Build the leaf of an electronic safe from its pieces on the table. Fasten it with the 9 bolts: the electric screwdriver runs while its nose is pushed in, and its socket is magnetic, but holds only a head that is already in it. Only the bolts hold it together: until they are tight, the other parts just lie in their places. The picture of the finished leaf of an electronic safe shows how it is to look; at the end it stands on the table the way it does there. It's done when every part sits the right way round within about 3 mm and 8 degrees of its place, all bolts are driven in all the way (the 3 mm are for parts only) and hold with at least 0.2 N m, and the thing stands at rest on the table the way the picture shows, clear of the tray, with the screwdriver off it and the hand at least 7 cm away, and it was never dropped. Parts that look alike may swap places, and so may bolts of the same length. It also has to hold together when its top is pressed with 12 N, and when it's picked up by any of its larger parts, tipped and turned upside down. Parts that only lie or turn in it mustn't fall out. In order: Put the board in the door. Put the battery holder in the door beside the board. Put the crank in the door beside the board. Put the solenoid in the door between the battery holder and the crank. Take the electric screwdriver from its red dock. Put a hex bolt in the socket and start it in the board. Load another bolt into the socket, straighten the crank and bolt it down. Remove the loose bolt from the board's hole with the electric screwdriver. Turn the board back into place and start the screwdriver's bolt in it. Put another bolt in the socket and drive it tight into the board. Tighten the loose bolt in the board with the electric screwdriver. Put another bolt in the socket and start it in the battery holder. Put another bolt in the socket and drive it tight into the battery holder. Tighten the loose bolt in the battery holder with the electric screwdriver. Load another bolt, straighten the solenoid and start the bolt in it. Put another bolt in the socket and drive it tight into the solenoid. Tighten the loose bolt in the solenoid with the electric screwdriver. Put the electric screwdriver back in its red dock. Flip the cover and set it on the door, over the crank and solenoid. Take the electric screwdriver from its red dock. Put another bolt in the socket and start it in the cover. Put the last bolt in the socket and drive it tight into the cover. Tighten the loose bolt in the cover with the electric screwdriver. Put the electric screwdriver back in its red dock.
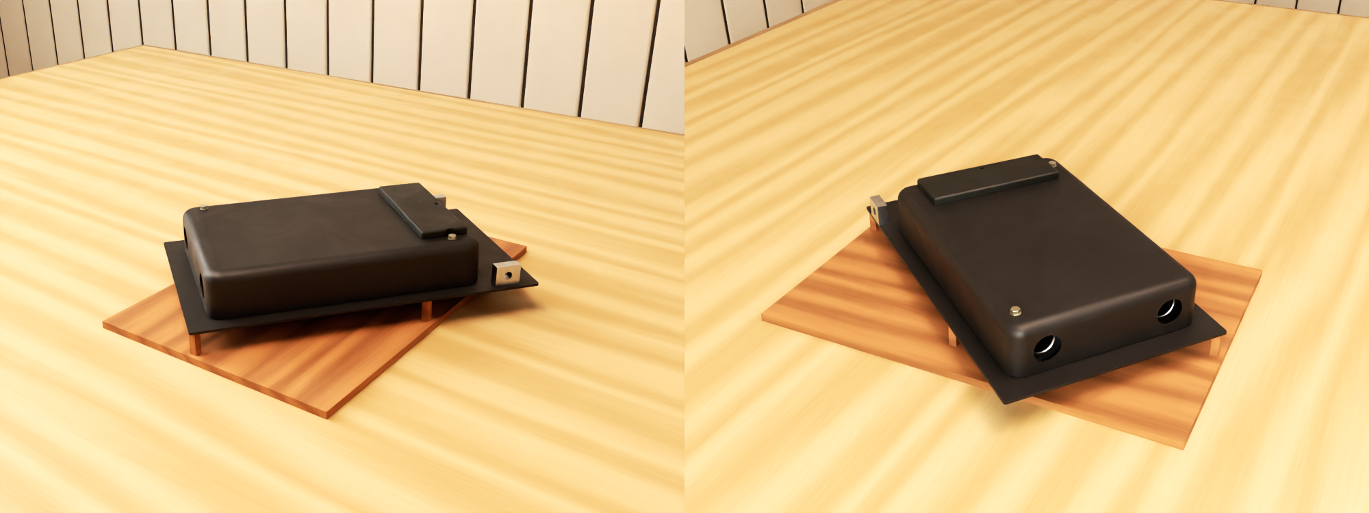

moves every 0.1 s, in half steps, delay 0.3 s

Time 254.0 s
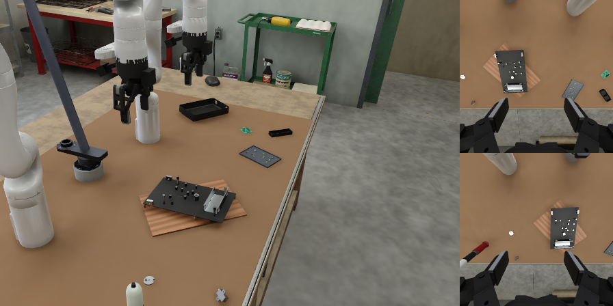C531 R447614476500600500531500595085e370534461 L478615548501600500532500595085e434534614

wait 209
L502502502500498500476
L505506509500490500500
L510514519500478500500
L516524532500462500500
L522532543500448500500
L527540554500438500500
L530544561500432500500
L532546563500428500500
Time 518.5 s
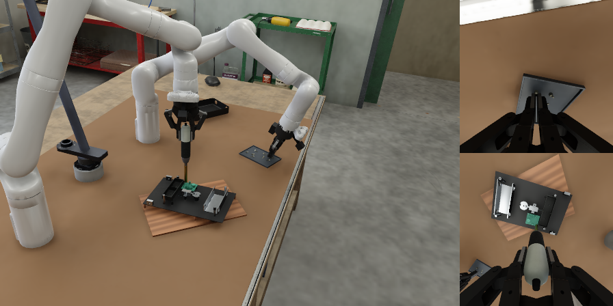C531 R474655526501600500400501500031e410545491 L553705591469594515456500410002e515588602

hold
hold
hold
hold
hold
hold
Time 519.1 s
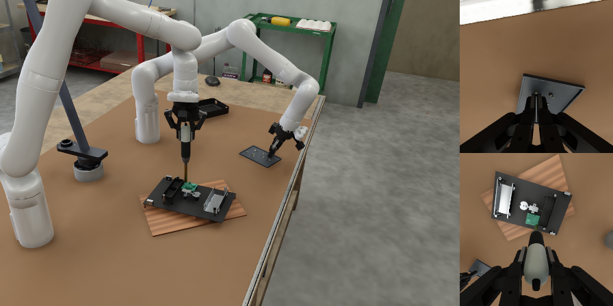C531 R474655526501600500400501500031e410545491 L553705591469594515456500410002e515588602

hold
hold
hold
R500496500 L500496500
R500492500 L500490500
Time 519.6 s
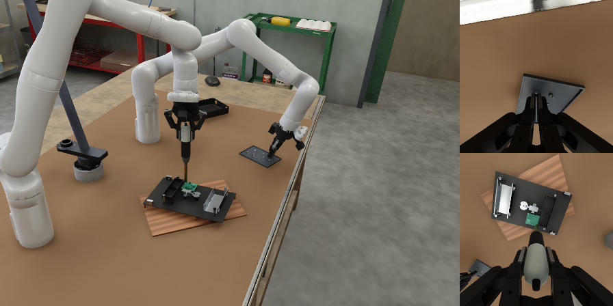C531 R474655526501600500400501500031e410545491 L553705591469594515456500410002e515588602

R500482500 L500476500
R502468500 L498462498
R507452507 L493448493494508503500
R511444511 L482442485487518510500
R519432523 L469448476478532515500
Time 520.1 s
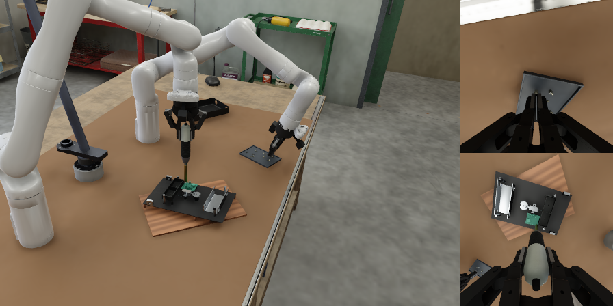C531 R474654526501600500400501500031e409545491 L553703591469594515456500410002e514587602

R526430530 L454462464469544520500
R528440532 L447472459461548521500
R525456527 L445480458459548521500
R521468523 L447482459457548519500
R518478518 L445482456453550516500
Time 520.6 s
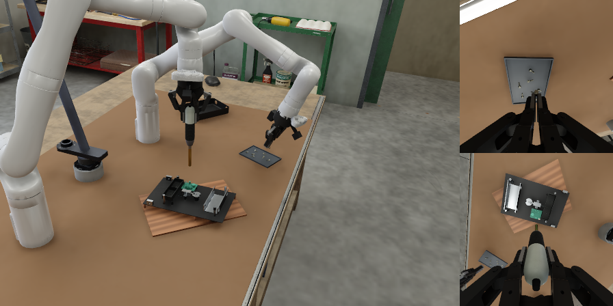C531 R477638530501600500400501500031e410545492 L547690586463593508439482423002e511581606

R513490512500502498500 L445482458452548516500
R507502507 L445482456450548514500
R503504504 L444484454446548511500
R502508502 L444482454444546509500
L444482454443544507500
